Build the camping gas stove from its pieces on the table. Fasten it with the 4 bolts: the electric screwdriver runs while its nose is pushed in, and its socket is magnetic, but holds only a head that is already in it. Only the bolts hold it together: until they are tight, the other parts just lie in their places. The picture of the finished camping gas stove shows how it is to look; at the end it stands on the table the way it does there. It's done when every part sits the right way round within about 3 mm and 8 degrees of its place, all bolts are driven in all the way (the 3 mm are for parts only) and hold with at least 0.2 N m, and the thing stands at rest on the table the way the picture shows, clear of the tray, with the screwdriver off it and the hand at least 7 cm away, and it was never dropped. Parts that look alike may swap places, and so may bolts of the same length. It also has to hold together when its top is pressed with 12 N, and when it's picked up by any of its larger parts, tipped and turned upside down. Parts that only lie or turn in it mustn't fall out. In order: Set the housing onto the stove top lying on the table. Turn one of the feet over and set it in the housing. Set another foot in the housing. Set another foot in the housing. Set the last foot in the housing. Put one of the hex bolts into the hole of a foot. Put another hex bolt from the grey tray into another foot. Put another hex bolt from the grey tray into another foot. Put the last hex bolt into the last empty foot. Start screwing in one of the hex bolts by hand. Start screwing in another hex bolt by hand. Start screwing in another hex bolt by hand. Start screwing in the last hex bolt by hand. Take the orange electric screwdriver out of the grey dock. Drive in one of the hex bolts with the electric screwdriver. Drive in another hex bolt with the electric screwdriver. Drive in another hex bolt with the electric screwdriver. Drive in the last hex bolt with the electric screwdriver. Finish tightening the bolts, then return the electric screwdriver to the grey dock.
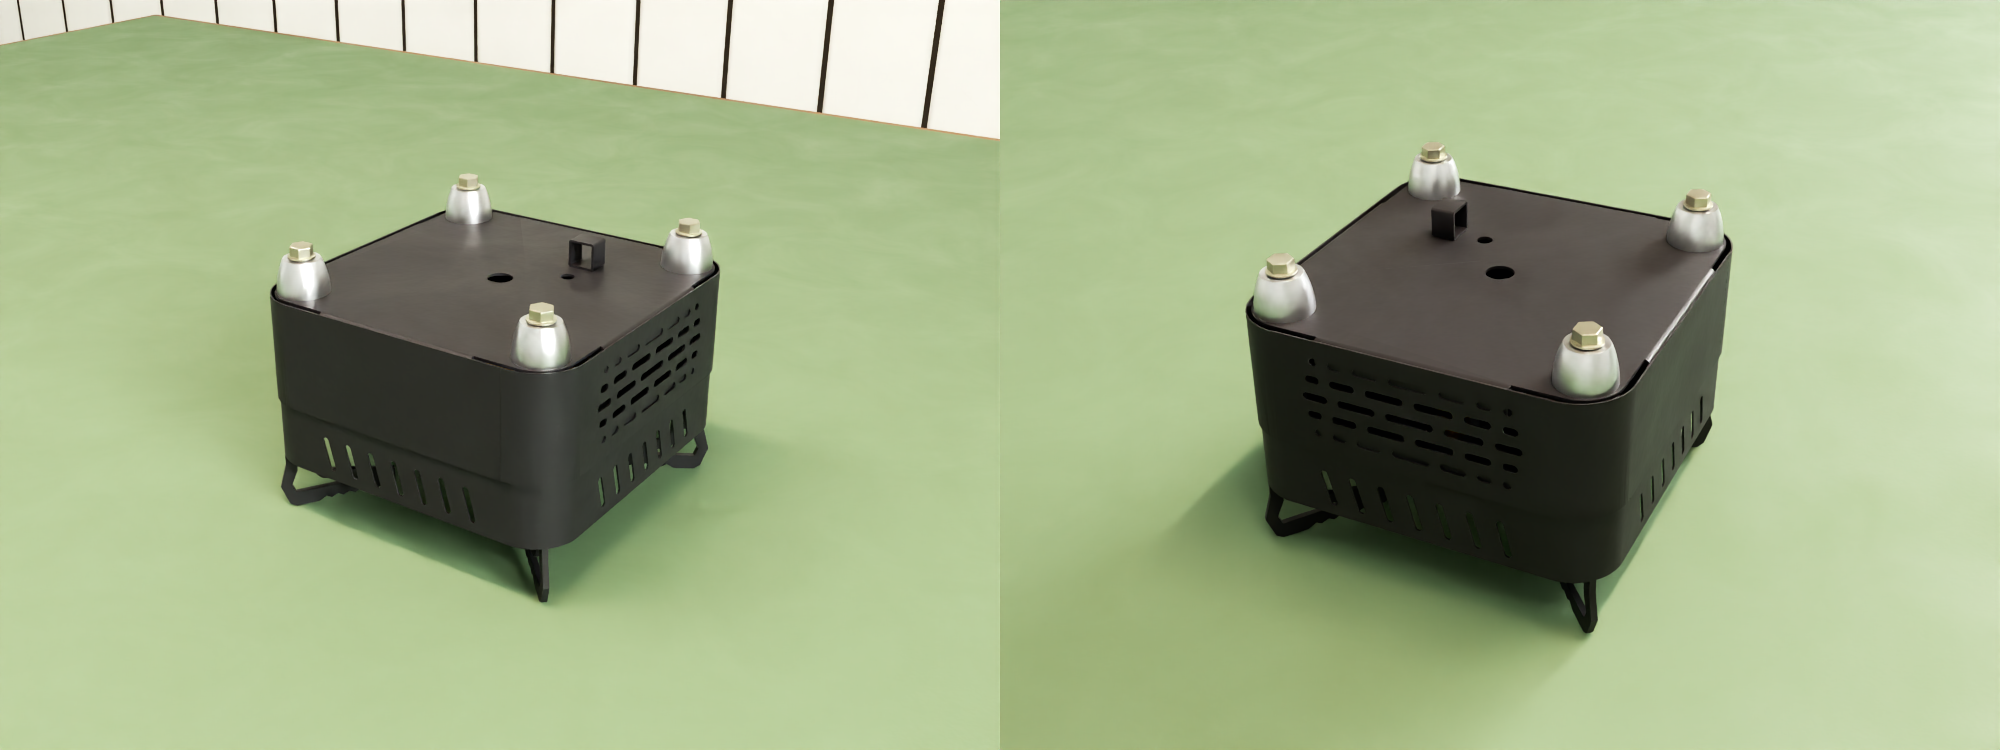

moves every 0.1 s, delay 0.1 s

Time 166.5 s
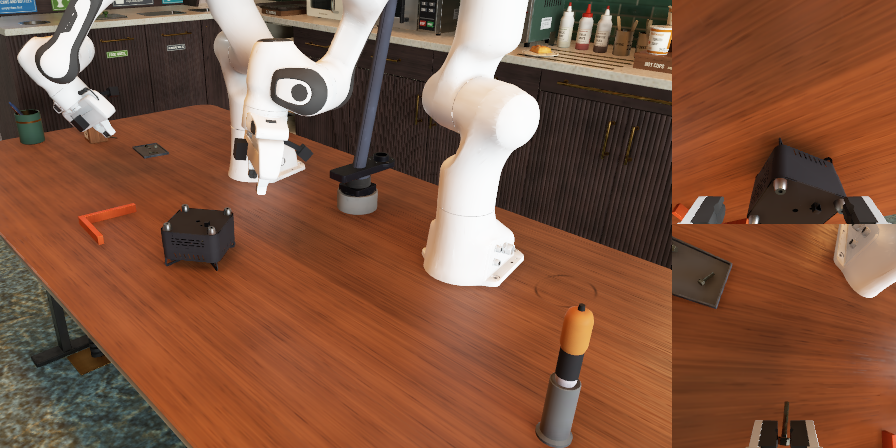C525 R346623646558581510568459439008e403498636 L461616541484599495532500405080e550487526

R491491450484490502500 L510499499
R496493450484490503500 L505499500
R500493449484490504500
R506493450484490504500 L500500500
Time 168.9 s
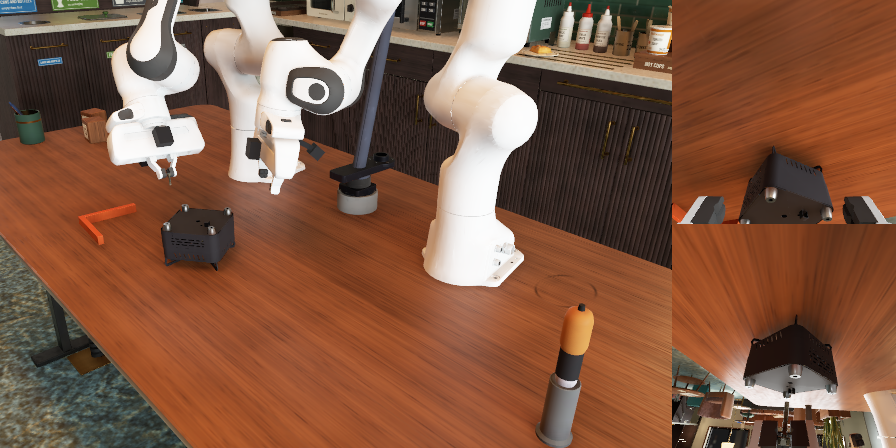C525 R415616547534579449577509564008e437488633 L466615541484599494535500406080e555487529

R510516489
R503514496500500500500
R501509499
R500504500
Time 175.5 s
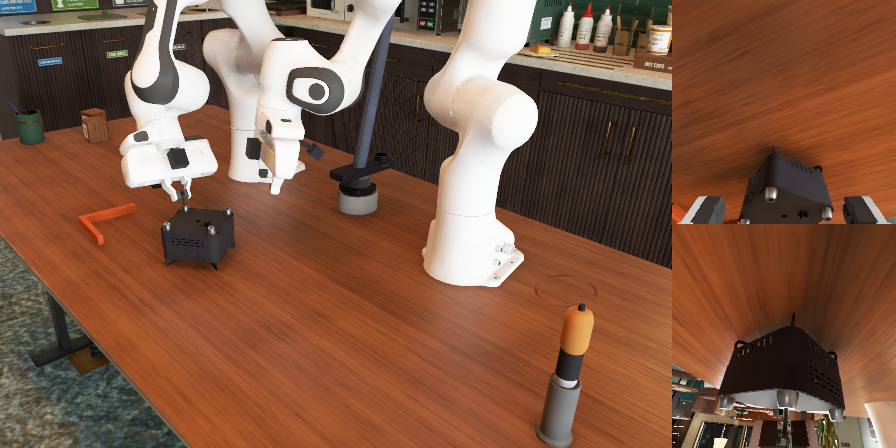C525 R420625543535579449575509565008e433491623 L466615541484599494535500406080e555487529

R500501500
R500501500
R500502500
hold
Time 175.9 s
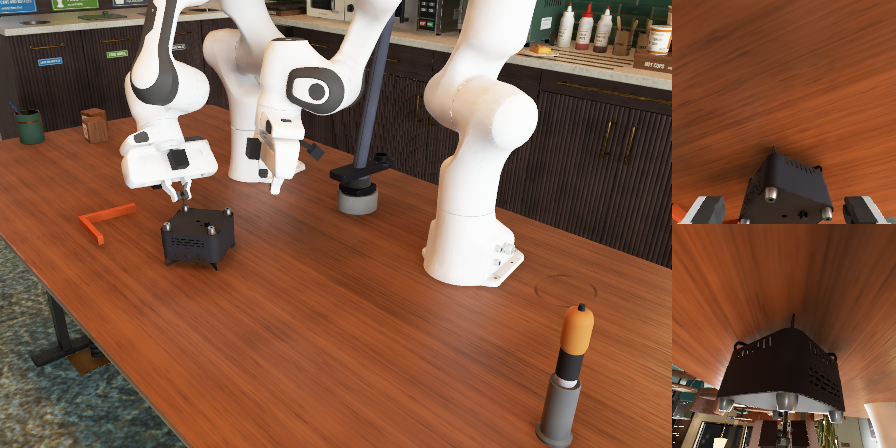C525 R420625543535579449575509565008e433492623 L466615541484599494535500406080e555487529

hold
R500501500
hold
R500501500
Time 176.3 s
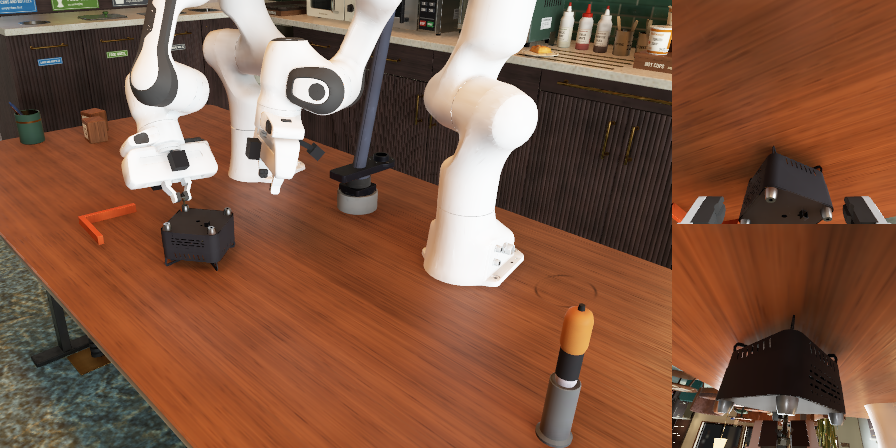C525 R420626543535579449575509565008e432492622 L466615541484599494535500406080e555487529

R500501500
R500502500
hold
hold
hold
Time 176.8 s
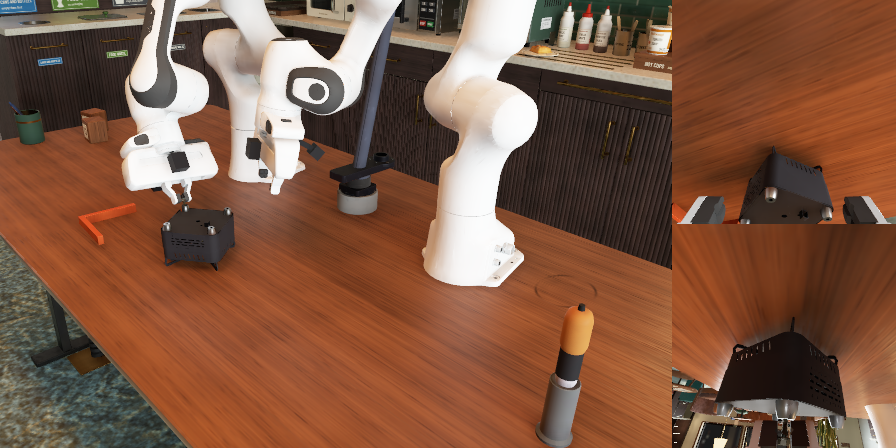C525 R420626543535579449575509565008e432492622 L466615541484599494535500406080e555487529

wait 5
R500501500
R500502500
hold
hold
R500501500
hold
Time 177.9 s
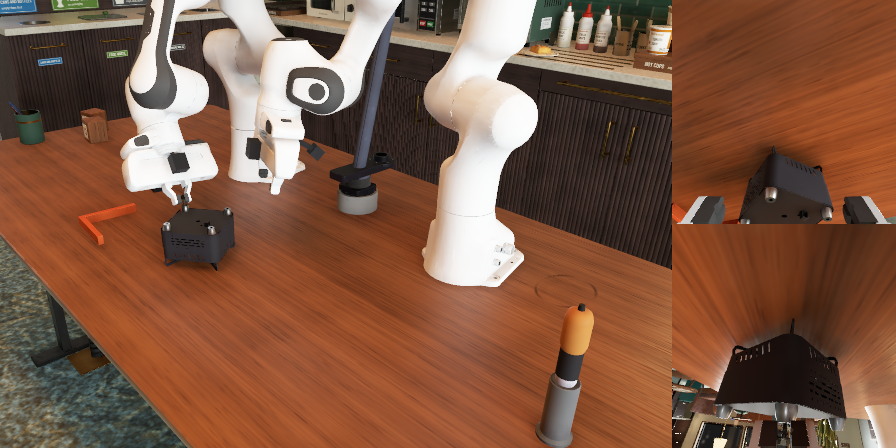C525 R420627543535579449575509565008e432492621 L466615541484599494535500406080e555487529

R500501500
hold
R500501500
R500502500
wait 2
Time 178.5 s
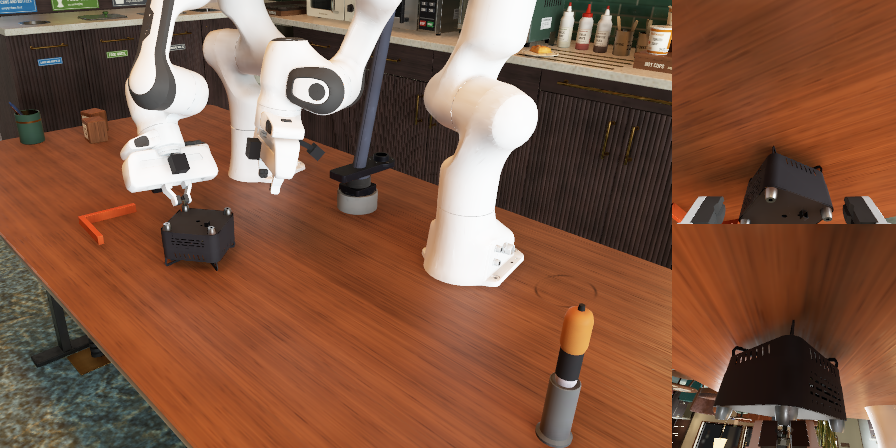C525 R420628543535578449575509565008e432493621 L466615541484599494535500406080e555487529

hold
hold
hold
hold
R500502500500500500512
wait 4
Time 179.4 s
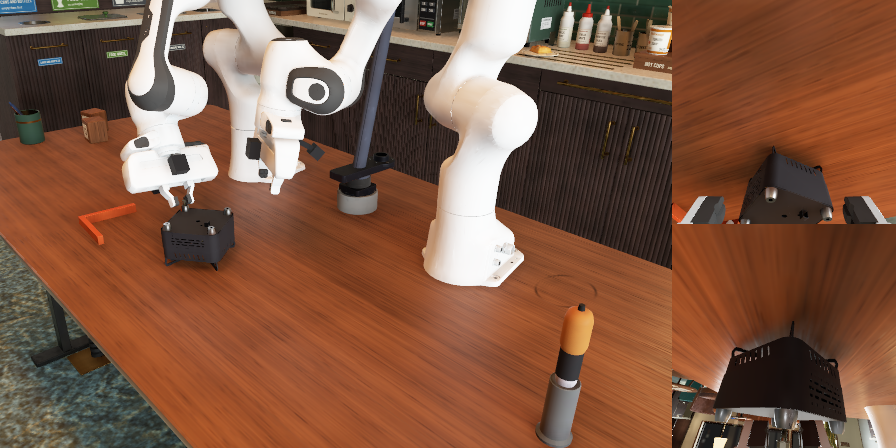C525 R420628543535578449575509565020e431493620 L466615541484599494535500406080e555487529

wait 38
R499498501
R497493503
R492488507501501500495
R480485516502502498500
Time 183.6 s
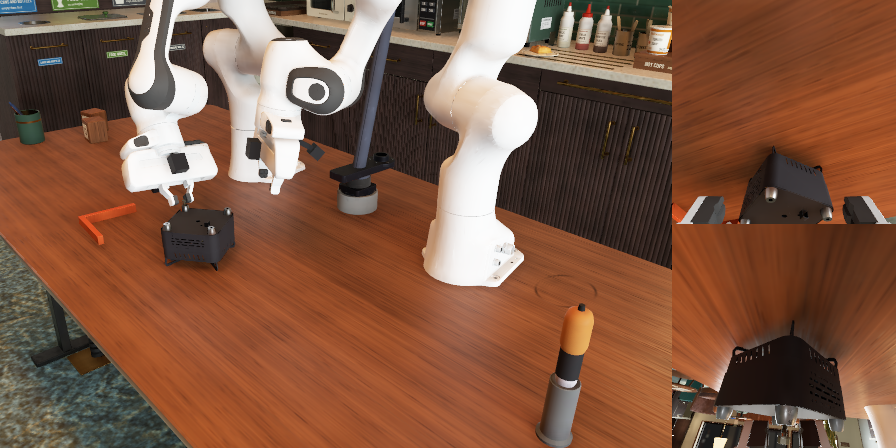C525 R419627543535578449575509565020e432492622 L466615541484599494535500406080e555487529

R469485523504503496500
R463487526507506494500
R461490525509509491500
R461493525510511490500
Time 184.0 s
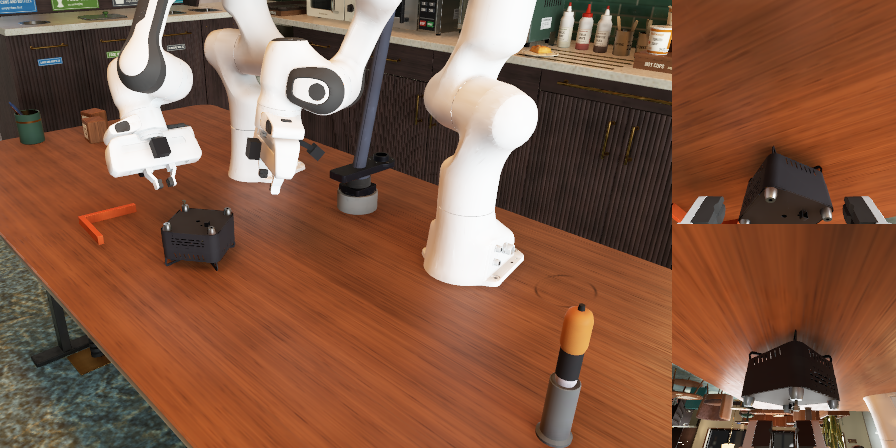C525 R406620553537580453580498560015e432489632 L466615541484599494535500406080e555487529

R462496524511511490500
R463497522512511491500
R463498522512512491500
R463499523511512491500
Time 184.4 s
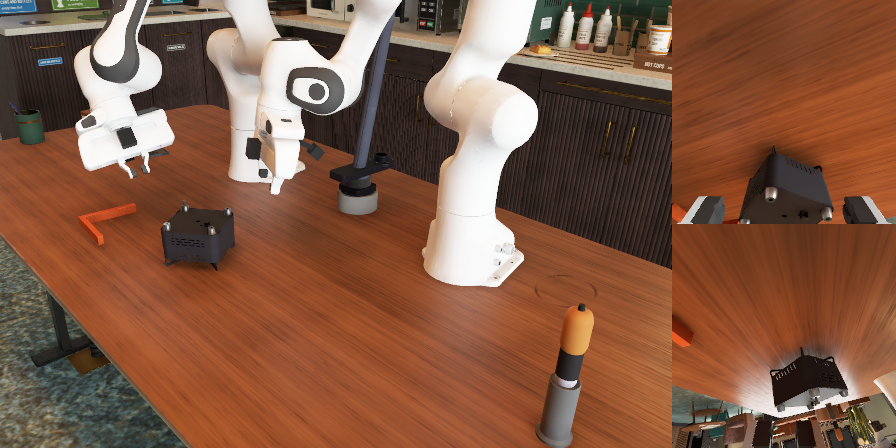C525 R389618563542581460587476543015e427489635 L466615541484599494535500406080e555487529

R463501524512511492500
R463501525512511492500
R464501526512511492500
R465502528512511492500
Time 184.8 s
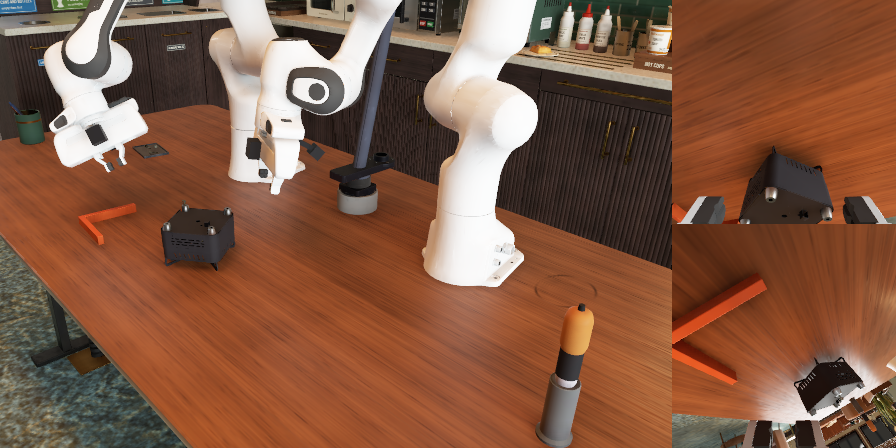C525 R375618572546582466589461524015e422490634 L466615541484599494535500406080e555487529

R467503530513511493500
R467504531513512493500
R469504531513511493500
R472503533513511493500
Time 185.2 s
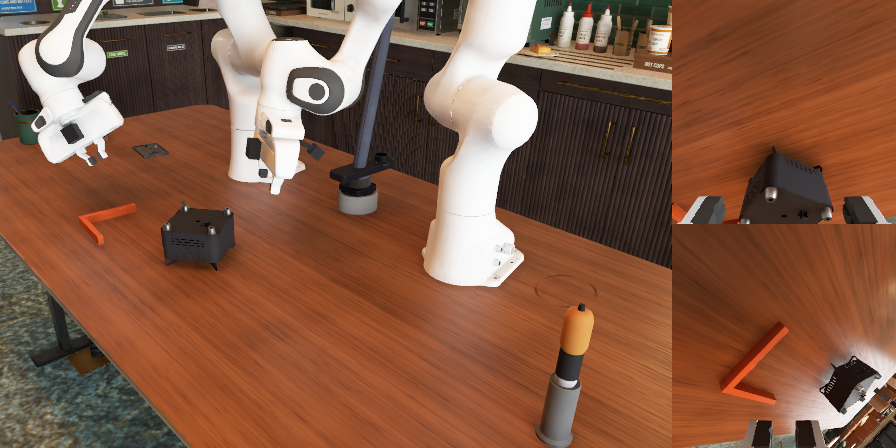C525 R359619587550582474585447497015e412494632 L466615541484599494535500406080e555487529

R476502534513511494500
R479502538514511495500
R481503541514511494500
R484504543514511494500
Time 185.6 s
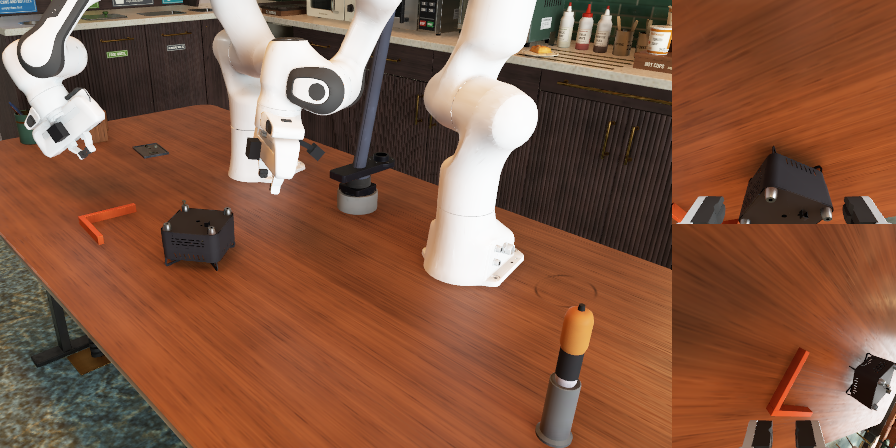C525 R349620603554582482577443471015e406497633 L466615541484599494535500406080e555487529

R489505544514511495500
R495504544514511496500
R500504543514511495500
R504506543515510495500
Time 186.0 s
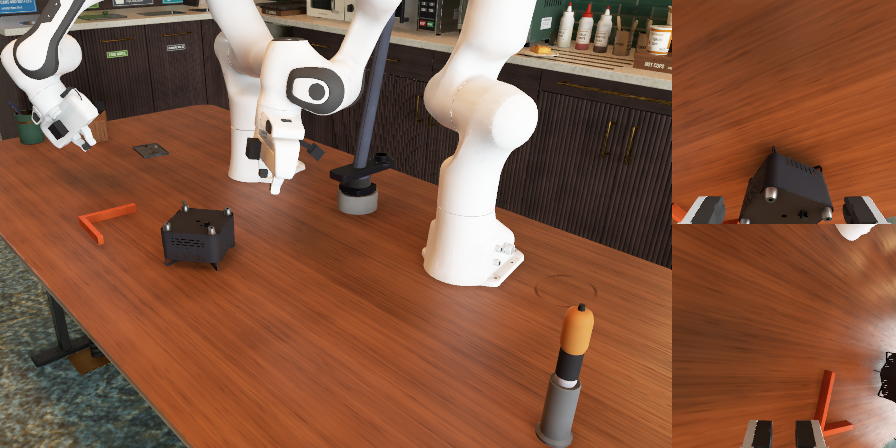C525 R345622620558581488567445450015e403498634 L466615541484599494535500406080e555487529

R506507544515510496500
R508508542515510496500
R509508541515511496500
R513508541515510497500e496503499
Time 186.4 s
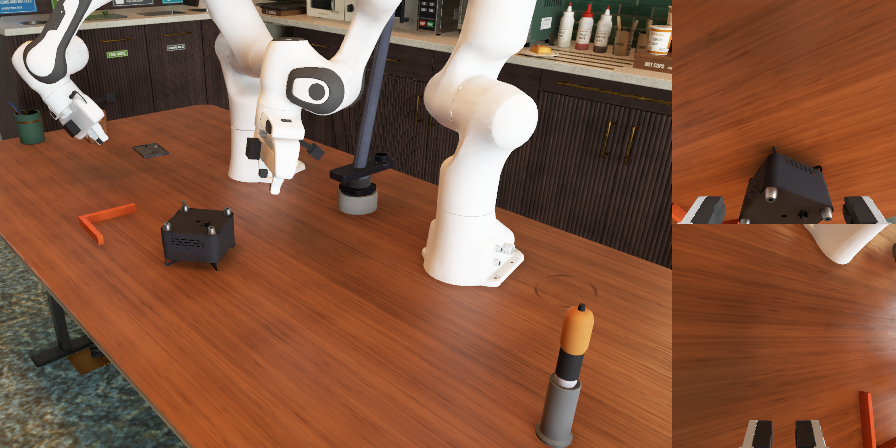C525 R347625641562578497551456426015e399500636 L466615541484599494535500406080e555487529

R514506542515510497500
R512507542515510497500
R510507543516510498500
R511508541516509498500
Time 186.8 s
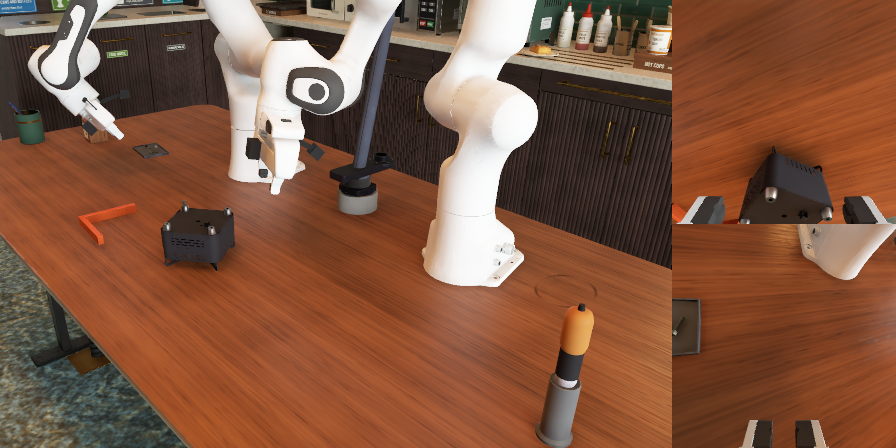C525 R352627657565576503538471412015e398501636 L466615541484599494535500406080e555487529

R512508541516509498500
R512510544515509498500
R511512546513508499500
R510513539509505499500
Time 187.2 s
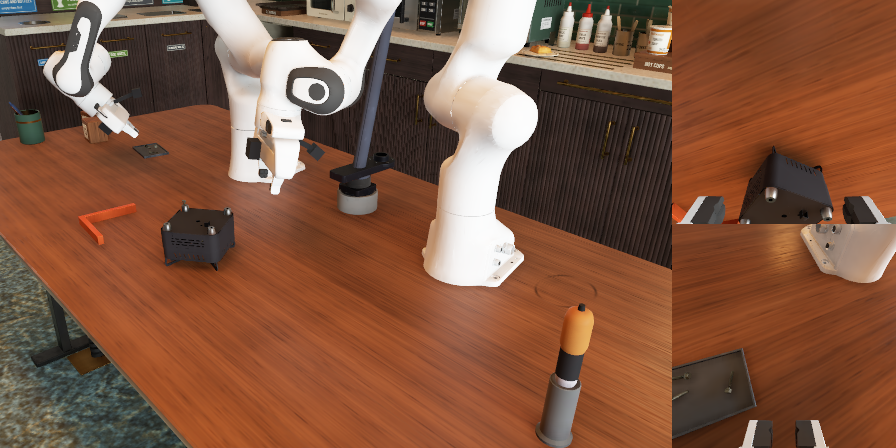C525 R357632678569572511522494403015e392506636 L466615541484599494535500406080e555487529

R509512530
R506510518502500500500
R503507510
hold
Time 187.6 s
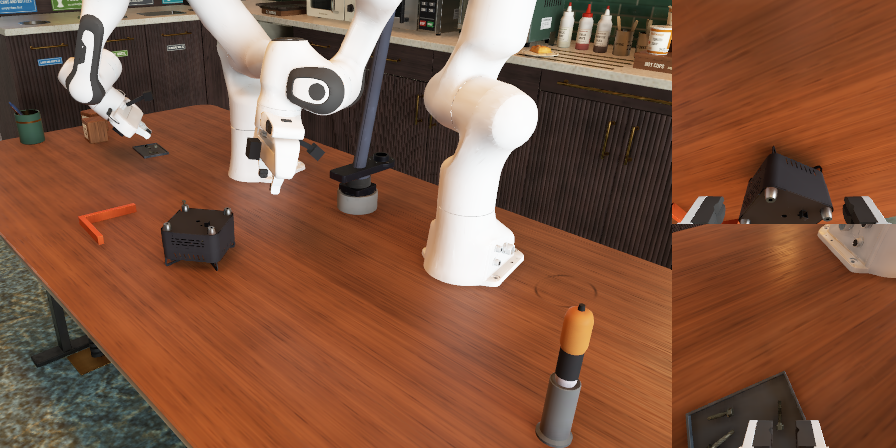C525 R361636689570570513519500402015e387509637 L466615541484599494535500406080e555487529

R500501501
hold
hold
hold
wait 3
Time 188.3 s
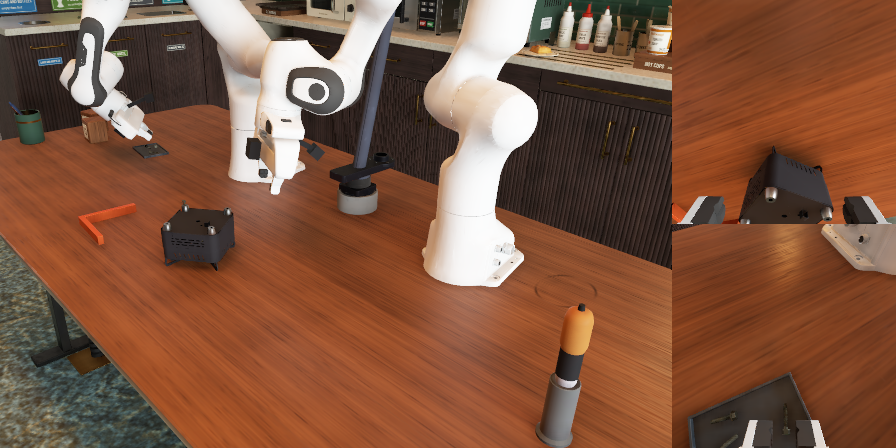C525 R361637690570570514519500402015e387509637 L466615541484599494535500406080e555487529

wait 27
R500501500
R500504499
R500509499500499500500
R500513500500498500500
R500514500
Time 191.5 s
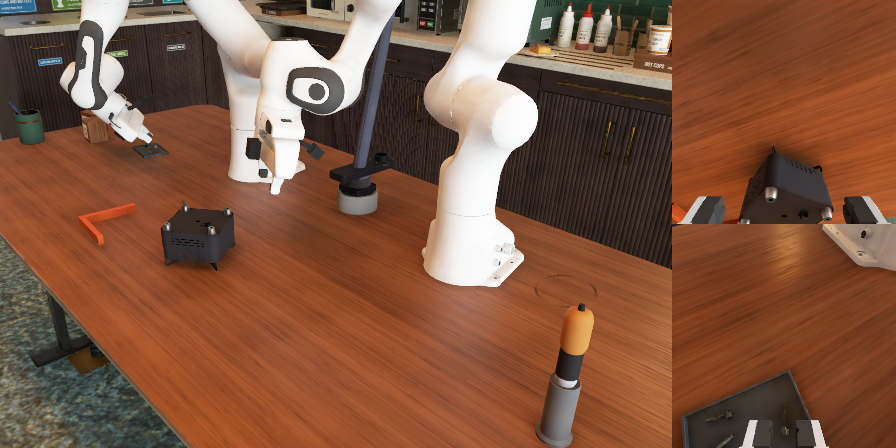C525 R361640690570570515520500402015e386510636 L466615541484599494535500406080e555487529

R500513500500499501500
R500511500
R500508500500499500500
R500506500
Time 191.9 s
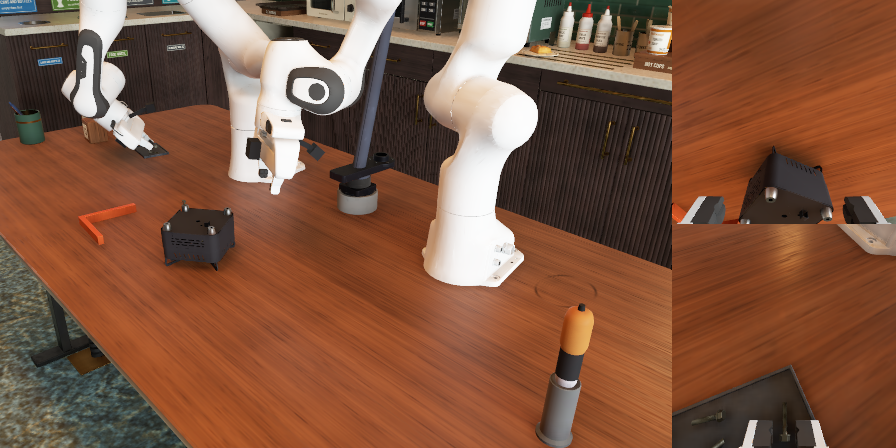C525 R361645690569571516521501402015e383514636 L466615541484599494535500406080e555487529

R500505500
R500504500
R500503500
R501502501
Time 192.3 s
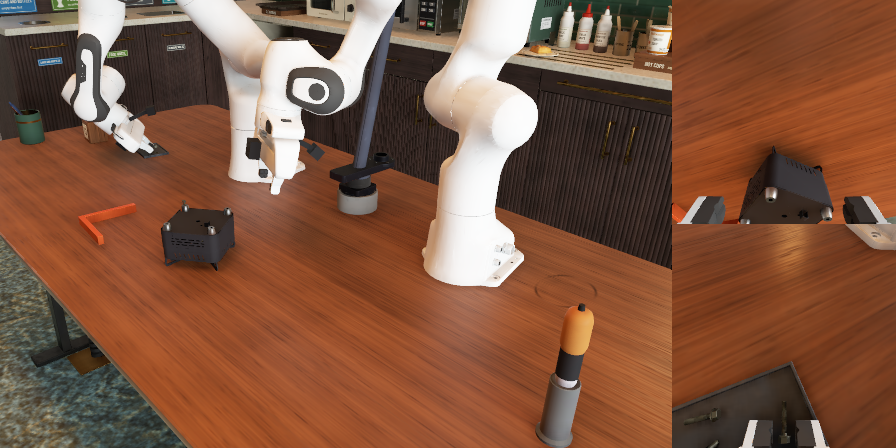C525 R361647690569570516522500402015e381516635 L466615541484599494535500406080e555487529

hold
R500501500
hold
hold
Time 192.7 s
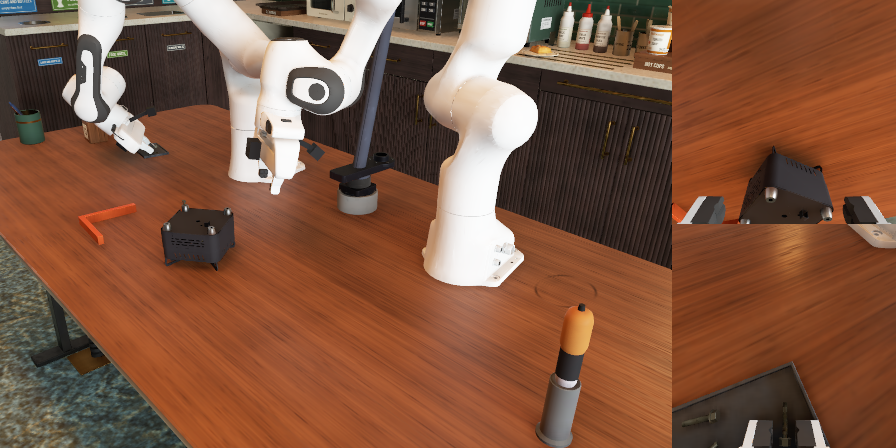C525 R361648690569570516522500402015e381516635 L466615541484599494535500406080e555487529

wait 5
R501501499
hold
R501501499499500500500
hold
hold
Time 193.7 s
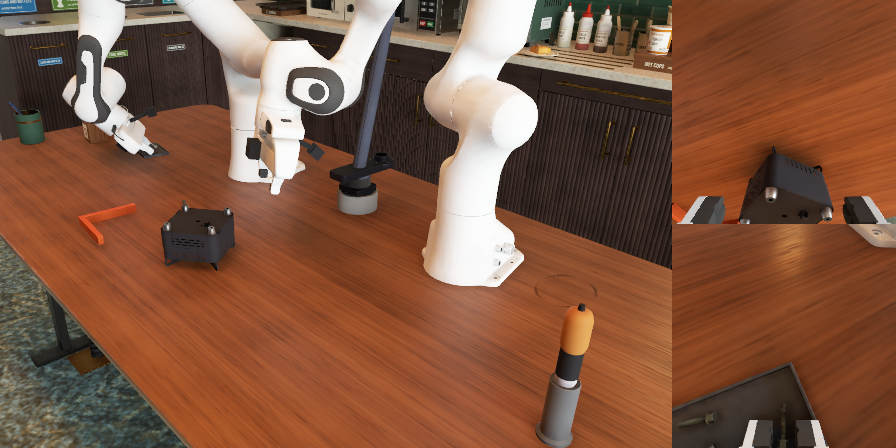C525 R361648689569571516522500402015e381516636 L466615541484599494535500406080e555487529

R500500500
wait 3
R500500500500500500495
hold
R500500500500500500496
R500500500500500500497
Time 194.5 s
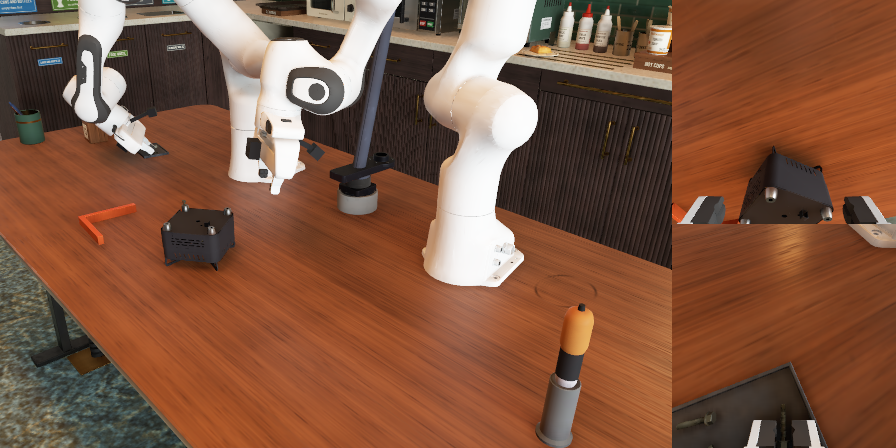C525 R361648689569571515522500402009e381516636 L466615541484599494535500406080e555487529

hold
hold
R500500500500500500497
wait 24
R500497500e502499496
R499490498
R497481492
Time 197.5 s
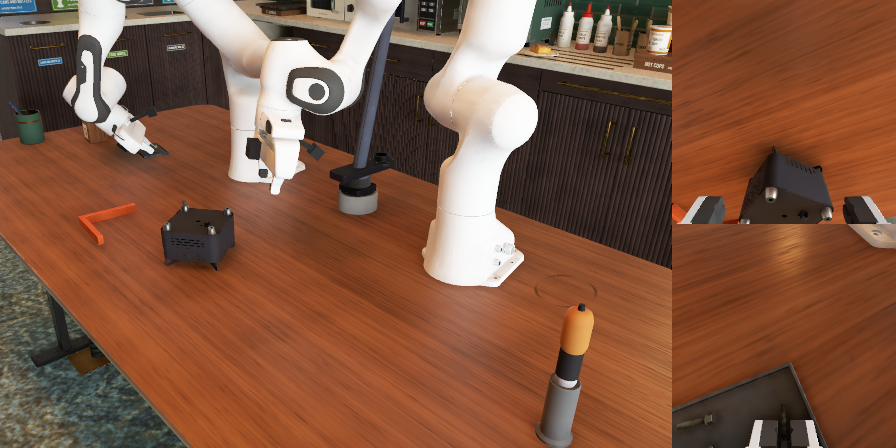C525 R361647689569571515522500402008e381516635 L466615541484599494535500406080e555487529

R494472481498499500500
R491468469495496500500
R489469461491494500500
R487474457488492500500
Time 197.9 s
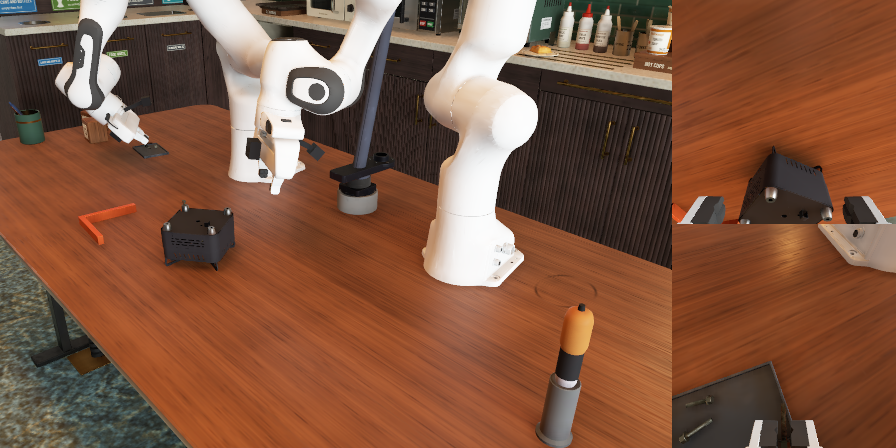C525 R359637682568572514524496403008e389508635 L466615541484599494535500406080e555487529

R485478456486491500500
R484482454485490500500
R483487453485490500500
R483490452485490501500
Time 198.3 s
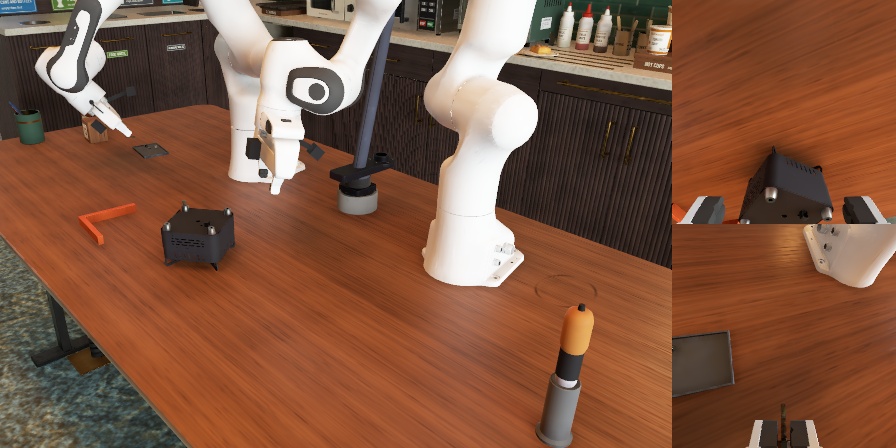C525 R353627663566574509537478410008e398501636 L466615541484599494535500406080e555487529

R485490452485490501500
R485490452485490501500
R487492451485490502500
R490493451484489502500
